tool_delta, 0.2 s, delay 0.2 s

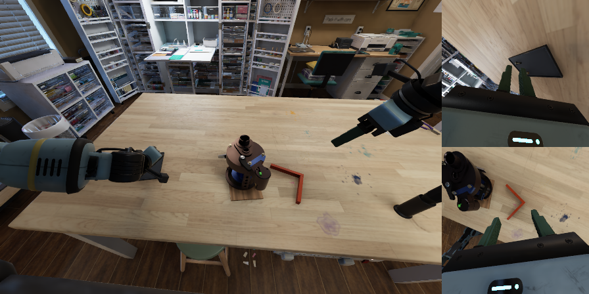R 326 250 291, -19 93 32, 86 0 51, 64. L -259 444 374, -10 72 69, -72 43 -55, 16. Base. Head 4 45. Camera 522, 0 70 71, 100 0 0

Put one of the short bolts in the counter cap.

R500500500 L466542537506485557500 E500500
